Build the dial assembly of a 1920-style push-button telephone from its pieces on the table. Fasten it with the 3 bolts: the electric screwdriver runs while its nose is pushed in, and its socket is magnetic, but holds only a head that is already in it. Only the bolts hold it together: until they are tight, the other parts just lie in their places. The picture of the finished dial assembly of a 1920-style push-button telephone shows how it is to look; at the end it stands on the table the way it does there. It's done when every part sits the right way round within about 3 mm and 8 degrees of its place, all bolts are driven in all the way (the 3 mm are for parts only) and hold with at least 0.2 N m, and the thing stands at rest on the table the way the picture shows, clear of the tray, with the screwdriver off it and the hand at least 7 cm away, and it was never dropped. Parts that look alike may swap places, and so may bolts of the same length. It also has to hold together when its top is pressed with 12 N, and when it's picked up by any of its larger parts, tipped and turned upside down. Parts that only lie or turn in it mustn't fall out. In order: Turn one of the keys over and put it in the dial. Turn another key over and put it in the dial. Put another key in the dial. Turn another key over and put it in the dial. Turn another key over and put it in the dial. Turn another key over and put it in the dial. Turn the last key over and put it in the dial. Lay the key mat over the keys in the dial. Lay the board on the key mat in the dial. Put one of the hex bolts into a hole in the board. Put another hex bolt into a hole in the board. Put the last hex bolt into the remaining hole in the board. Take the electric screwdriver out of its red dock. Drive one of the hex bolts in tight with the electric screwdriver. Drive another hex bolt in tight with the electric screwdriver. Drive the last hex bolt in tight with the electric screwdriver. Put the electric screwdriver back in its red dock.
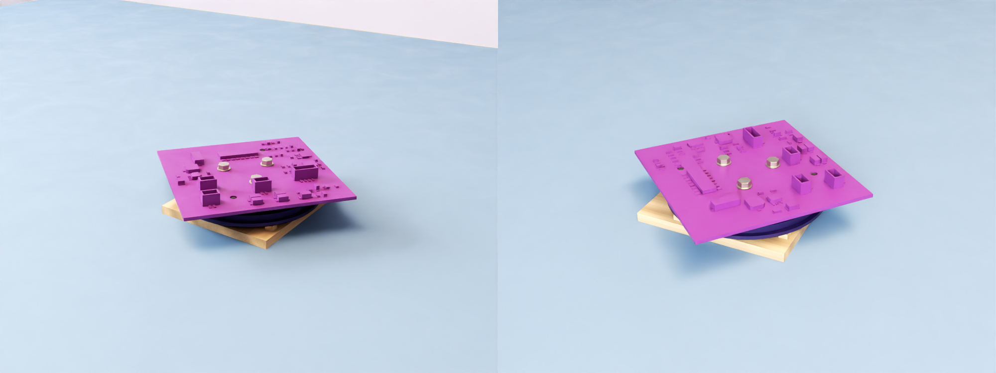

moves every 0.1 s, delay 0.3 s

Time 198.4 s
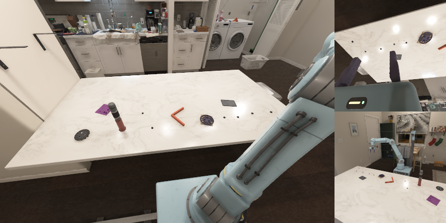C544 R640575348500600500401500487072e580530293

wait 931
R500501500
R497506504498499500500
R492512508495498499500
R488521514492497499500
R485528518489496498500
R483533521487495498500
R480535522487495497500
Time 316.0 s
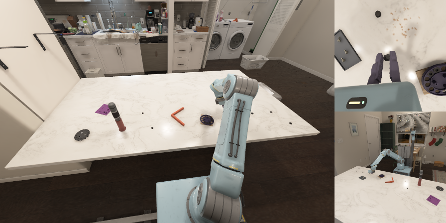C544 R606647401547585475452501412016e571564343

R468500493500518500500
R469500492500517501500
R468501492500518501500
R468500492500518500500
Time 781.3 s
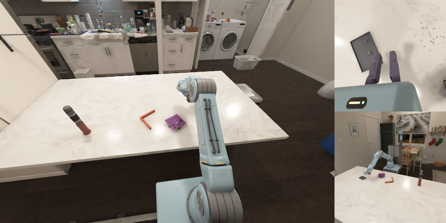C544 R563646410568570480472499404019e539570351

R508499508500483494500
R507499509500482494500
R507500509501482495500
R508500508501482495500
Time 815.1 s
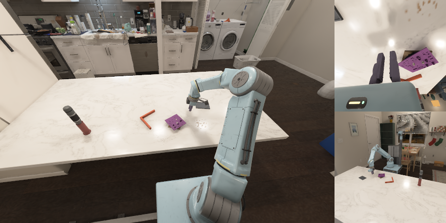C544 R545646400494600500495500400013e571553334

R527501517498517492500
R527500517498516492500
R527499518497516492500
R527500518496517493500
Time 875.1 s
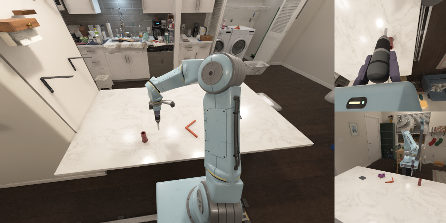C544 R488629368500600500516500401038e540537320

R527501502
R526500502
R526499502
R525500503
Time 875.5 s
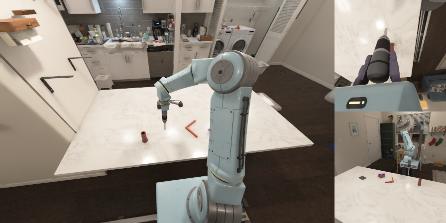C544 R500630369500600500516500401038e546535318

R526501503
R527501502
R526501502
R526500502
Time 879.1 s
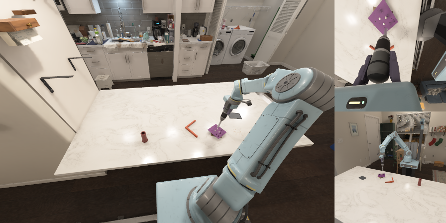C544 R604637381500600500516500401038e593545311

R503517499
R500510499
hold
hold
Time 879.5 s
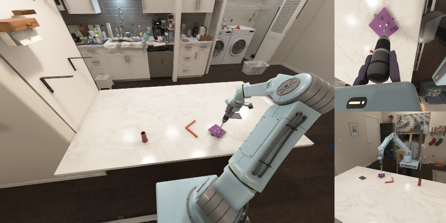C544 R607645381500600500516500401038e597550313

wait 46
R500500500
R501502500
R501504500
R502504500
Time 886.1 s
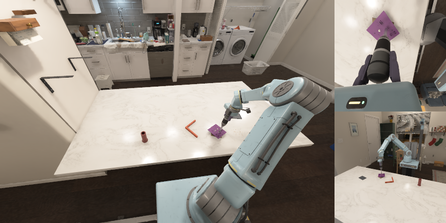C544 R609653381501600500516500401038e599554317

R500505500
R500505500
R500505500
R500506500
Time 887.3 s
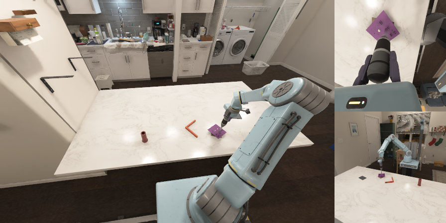C544 R609654381500600500516500401038e600554317

R500506500
hold
R501506501
R501506501
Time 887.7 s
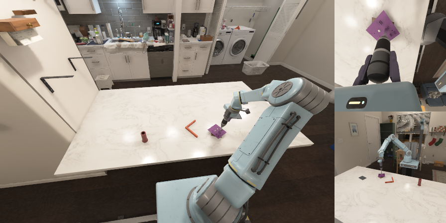C544 R609655382500600500516500401038e600555317

hold
R500507501
hold
hold
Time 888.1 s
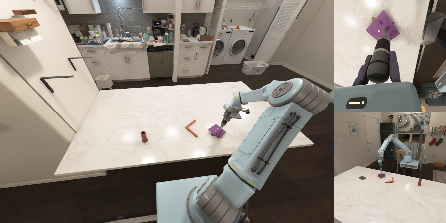C544 R609655382500600500516500401038e600555317

hold
hold
R500499501500500500500
hold
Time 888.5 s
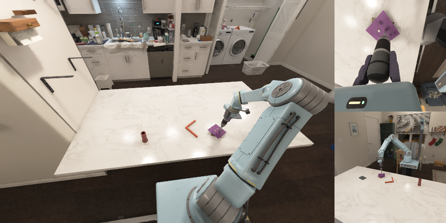C544 R609655382500600500516500401038e600555318

hold
hold
R500502500
hold
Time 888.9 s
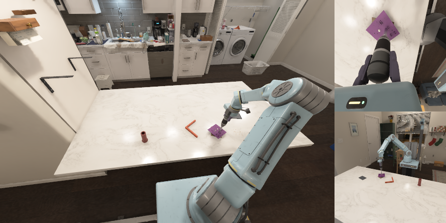C544 R609654382500600500517500401038e600555317

hold
hold
hold
hold
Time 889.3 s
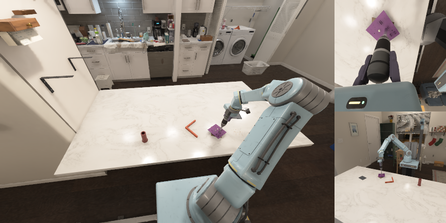C544 R609654382500600500517500401038e600555317

R500501500
R500498500
R500495501
R500493500
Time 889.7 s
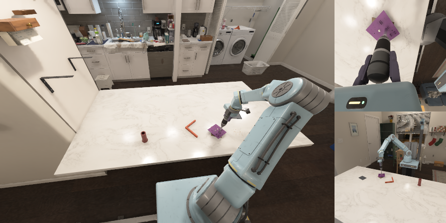C544 R609654381500600500517500401038e600554317

R500491500501500499500
R500493500
hold
hold
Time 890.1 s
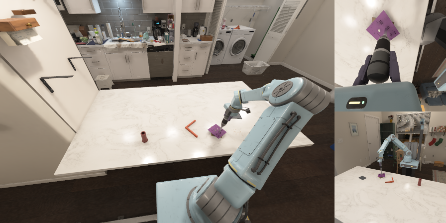C544 R609653381500600499517499401038e599553316

hold
hold
hold
hold
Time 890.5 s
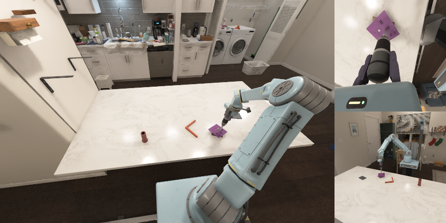C544 R609652381501600500517499401038e599553316

hold
hold
hold
hold
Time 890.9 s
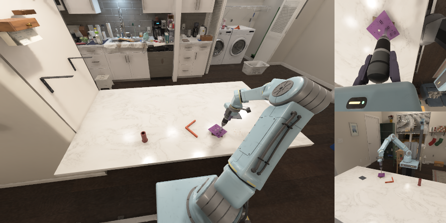C544 R609652381501600500517500401038e599553316

hold
hold
hold
hold
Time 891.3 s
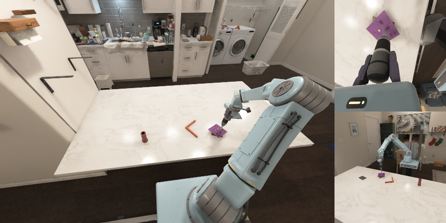C544 R609652381501600500517499401038e599553316

hold
hold
hold
hold
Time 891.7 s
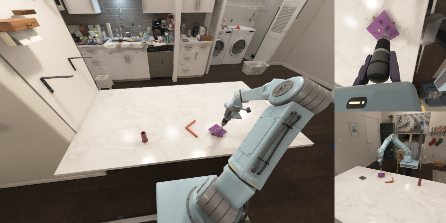C544 R609652381501600500517499401038e599553316

hold
hold
hold
hold
hold
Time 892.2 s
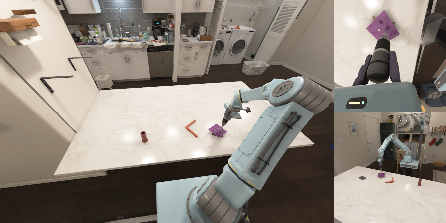C544 R609652381501600500517499401038e599553316

hold
hold
hold
hold
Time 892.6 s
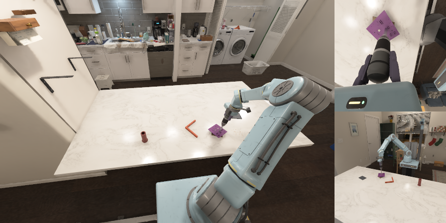C544 R609652381501600500517499401038e599553316

hold
hold
hold
hold
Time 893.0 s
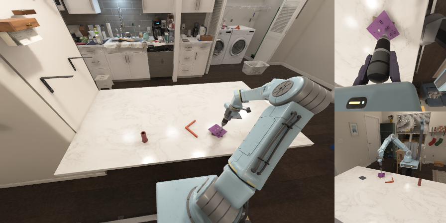C544 R609652381501600500517499401038e599553316

hold
hold
hold
hold
hold
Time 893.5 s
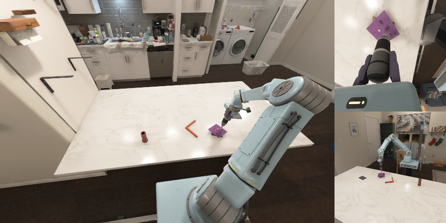C544 R609652381501600500517499401038e599553316

hold
hold
hold
hold
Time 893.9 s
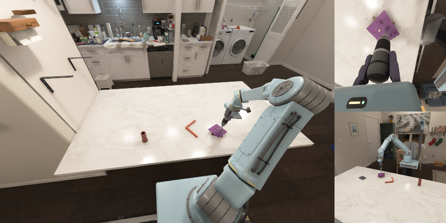C544 R609652381501600500517499401038e599553316

hold
hold
hold
hold
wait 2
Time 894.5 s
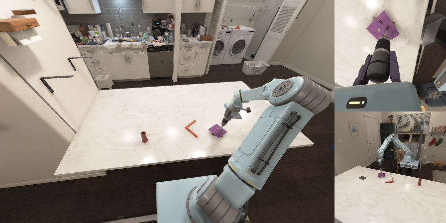C544 R609652381501600500517499401038e599553316

hold
hold
hold
hold
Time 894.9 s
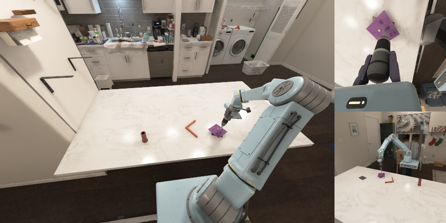C544 R609652381501600500517499401038e599553316

hold
hold
hold
hold
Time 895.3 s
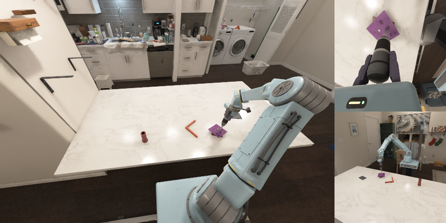C544 R609652381501600500517499401038e599553316

hold
hold
hold
hold
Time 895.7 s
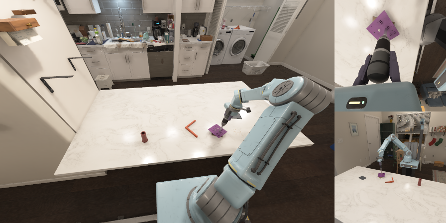C544 R609652381501600500517499401038e599553316

hold
hold
hold
hold
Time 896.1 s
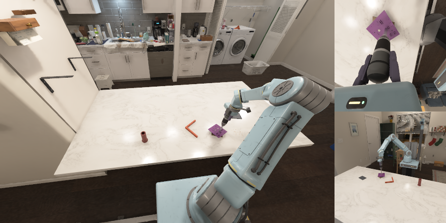C544 R609652381501600500517499401038e599553316

hold
hold
hold
hold
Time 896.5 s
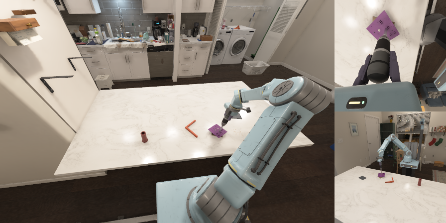C544 R609652381501600500517499401038e599553316

hold
hold
hold
hold
hold
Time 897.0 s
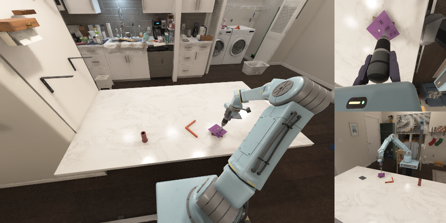C544 R609652381501600500517499401038e599553316

hold
hold
hold
hold
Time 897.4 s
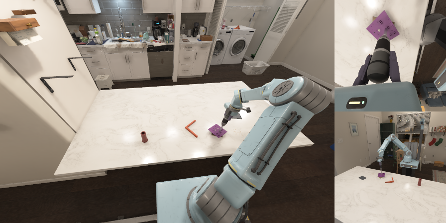C544 R609652381501600500517499401038e599553316

hold
hold
hold
hold
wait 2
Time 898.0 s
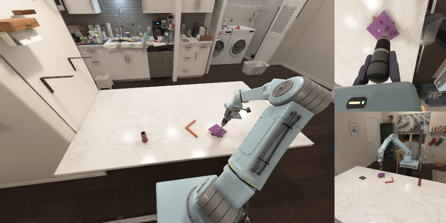C544 R609652381501600500517500401038e599553316

hold
hold
hold
hold
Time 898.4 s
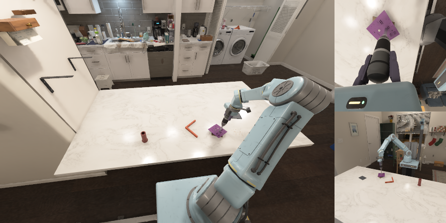C544 R609652381501600500517499401038e599553316

hold
hold
hold
hold
